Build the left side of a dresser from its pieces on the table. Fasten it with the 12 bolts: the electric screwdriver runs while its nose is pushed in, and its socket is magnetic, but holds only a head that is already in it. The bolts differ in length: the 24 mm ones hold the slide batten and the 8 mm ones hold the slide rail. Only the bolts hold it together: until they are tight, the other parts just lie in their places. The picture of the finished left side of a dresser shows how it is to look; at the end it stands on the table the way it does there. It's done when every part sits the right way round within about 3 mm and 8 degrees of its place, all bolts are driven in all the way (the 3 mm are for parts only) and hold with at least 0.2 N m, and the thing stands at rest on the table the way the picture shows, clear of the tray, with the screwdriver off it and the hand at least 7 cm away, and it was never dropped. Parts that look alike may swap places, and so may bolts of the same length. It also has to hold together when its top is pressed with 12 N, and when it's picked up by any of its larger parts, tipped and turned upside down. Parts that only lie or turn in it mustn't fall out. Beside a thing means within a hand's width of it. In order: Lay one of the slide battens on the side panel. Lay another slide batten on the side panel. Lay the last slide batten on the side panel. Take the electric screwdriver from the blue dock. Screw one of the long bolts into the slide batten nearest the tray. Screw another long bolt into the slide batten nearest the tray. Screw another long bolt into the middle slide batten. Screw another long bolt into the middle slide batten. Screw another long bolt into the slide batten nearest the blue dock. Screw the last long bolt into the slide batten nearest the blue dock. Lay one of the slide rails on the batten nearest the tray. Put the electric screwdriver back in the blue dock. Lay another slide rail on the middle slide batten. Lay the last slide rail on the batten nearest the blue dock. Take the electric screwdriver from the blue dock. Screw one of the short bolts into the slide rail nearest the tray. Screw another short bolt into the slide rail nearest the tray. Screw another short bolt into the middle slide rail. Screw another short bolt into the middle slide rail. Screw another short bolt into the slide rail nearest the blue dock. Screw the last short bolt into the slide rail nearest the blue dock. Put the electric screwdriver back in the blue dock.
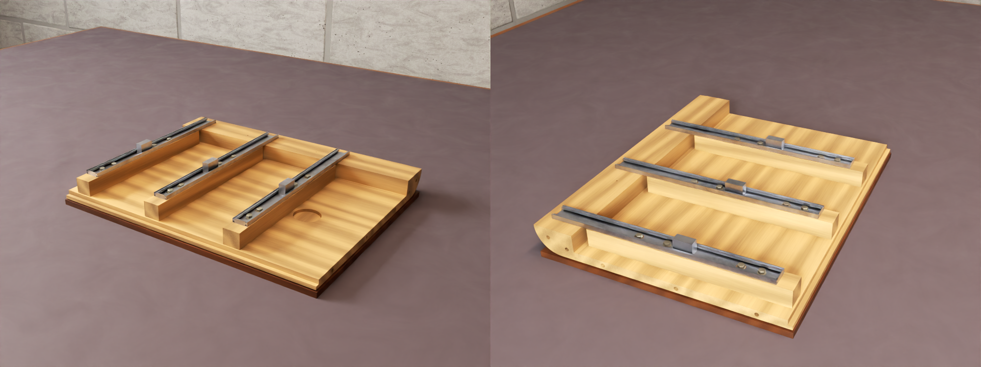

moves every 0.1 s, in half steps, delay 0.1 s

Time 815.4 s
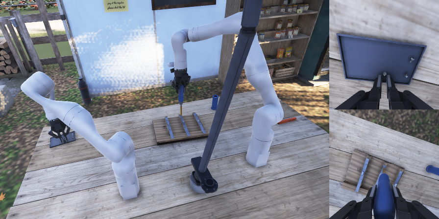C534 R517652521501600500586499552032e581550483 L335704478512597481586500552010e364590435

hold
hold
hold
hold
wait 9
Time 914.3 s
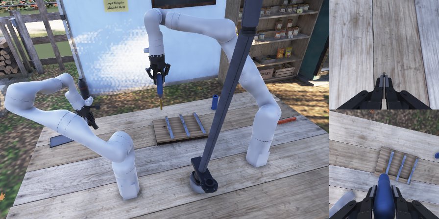C534 R486620494501600499590499543032e559554472 L391688488540592493516486402002e354596417

L610492505504510468500e483548514
L608496504504508468500
L610498505504508468500
L608500504504508468500
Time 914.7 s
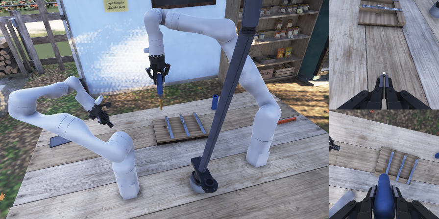C534 R486620494501600499590499543032e559554472 L415686489559580492506486401002e352606420

L604502503506508466500
L602502503506506466500e486580517
L602502503506506468500
L603502505506506468500
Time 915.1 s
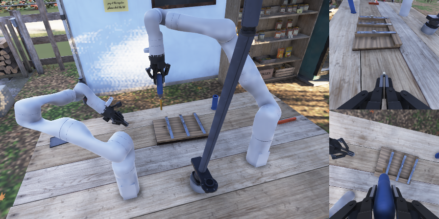C534 R486620494501600500590499543032e559554472 L437687489576565491498489401002e349621425

L605504506508506467500
L602508503508504469500
L597508505507504471500e510598528
L582506505506504475500
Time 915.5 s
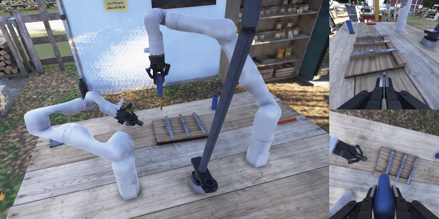C534 R486620494501600500590499543032e559554472 L460687490588546490491496400002e351640432

L556504503503502482500
L531500501503500490500
hold
L503502499501500498500
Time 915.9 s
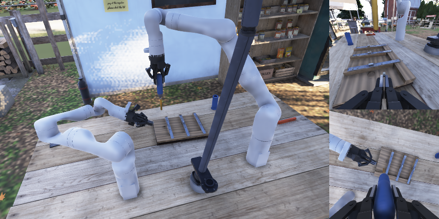C534 R486620494501600500590499543032e559554472 L470688491593536490489499401002e353648435

hold
hold
hold
hold
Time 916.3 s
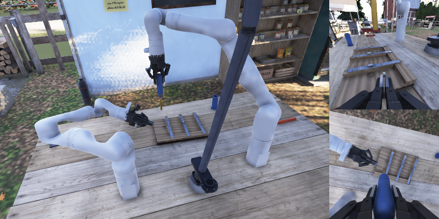C534 R486620494501600499590499543032e559554472 L470688491593536490489500401002e352649434

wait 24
R494500498500492500500
R485504495500482500500
R469514490500466500500
R459522489500452500500
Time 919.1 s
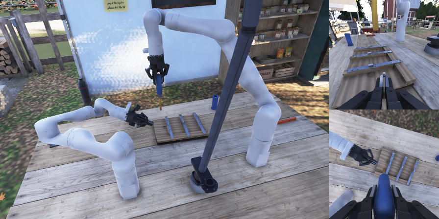C534 R484621493501600500586499551032e556556473 L470688491593536490489500401002e352649434

R454532486500446500500
R456536486500448500500
R469534490499464502500
R488530498501484503500
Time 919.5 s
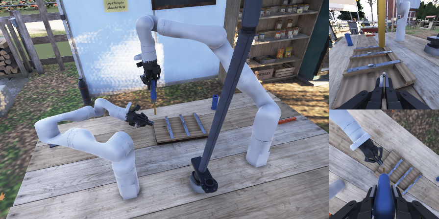C534 R474629490502600500560499580032e549562474 L470688491593536490489500401002e352649434

R497516503501496503500
R500504500
hold
hold
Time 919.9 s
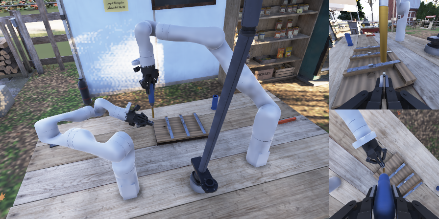C534 R474632490501600500557499582032e550561474 L470688491593536490489500401002e352649434

hold
R500498500
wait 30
R500504500
R499516497
R499524497
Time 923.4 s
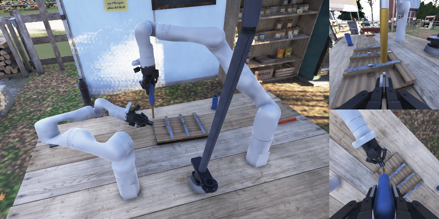C534 R474634490501600500557499582032e550561474 L470688491593536490489500401002e352649434

R498526499
R499522502
R500516500
R500512500e501504511 L499498502
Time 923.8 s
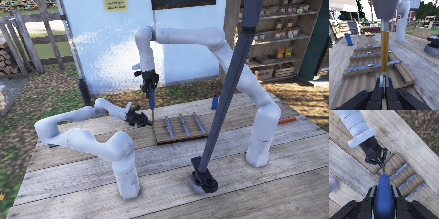C534 R473639490501600500557499582032e550561475 L470688491593536490489500401002e352649434

R500506500
R502504501500498500500
R502502501498494499500
hold
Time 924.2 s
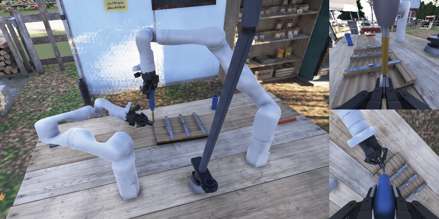C534 R474640490500600500556500583032e551562477 L470688491593536490489499401002e353649435

R501502498501504498500
R501502498501506498500
R501500498500504500500
hold
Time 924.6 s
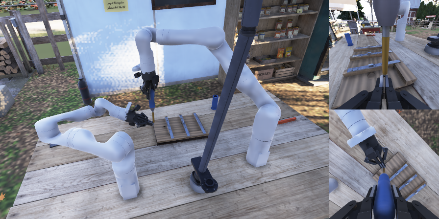C534 R474640490501600500558499582032e550562476 L470688491593536490489499401002e353649435

hold
hold
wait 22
R499500502
R499500504500498500500
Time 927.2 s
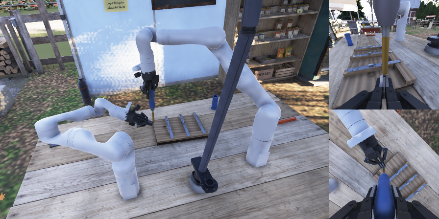C534 R474640490501600500558500582032e550562476 L470688491593536490489500401002e352649435

R499500502500494500500
R500500500500494500500
R500500500500502500500 L501498498
R500500500500506500500
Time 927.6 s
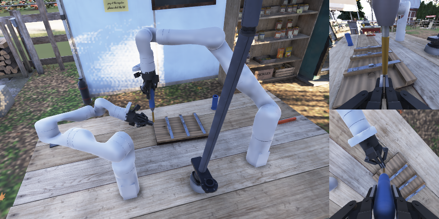C534 R473640490501600500556500583032e550562477 L470688491593536490489500401002e352649435

hold
hold
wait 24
R499500502
R499500504
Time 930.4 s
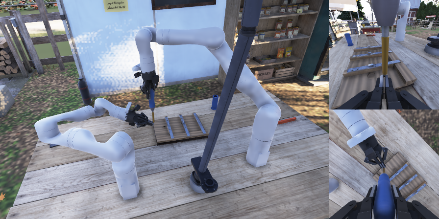C534 R473640490501600500558500582032e550562477 L470688491593536490489500401002e352649435

R499500504500496500500
R498498499500494500500
R500496500502500501500
R500496500502506501500
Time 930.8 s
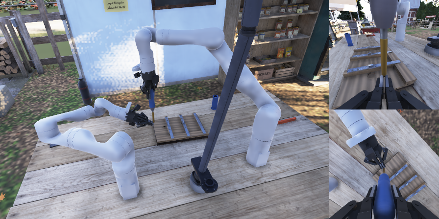C534 R473640491501600500556500583032e550563477 L470688491593536490489500401002e352649434

hold
hold
hold
hold
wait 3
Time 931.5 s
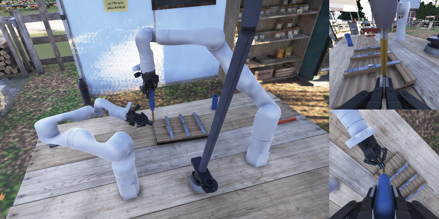C534 R473640491501600500558500582032e550562477 L470688491593536490489500401002e352649434

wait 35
L500502500500500500508
hold
hold
hold
hold
